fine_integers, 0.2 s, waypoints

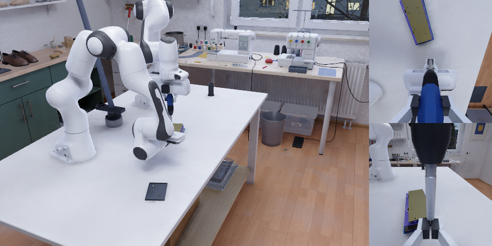R 440 -126 859, 0 100 -5, 100 0 0, 2. L 441 -118 1022, -1 0 -100, 100 0 -1, 28. Camera 1158 -1452 1587, -40 82 -42, 90 42 -2
43999,-12589,85933,-12504,-12442,-11808,235,44138,-11788,102164,-22175,-22137,61,2808

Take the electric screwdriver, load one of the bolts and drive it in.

43987,-12566,86053,-12455,-12407,-11838,347,44136,-11783,102020,-22209,-22155,80,0
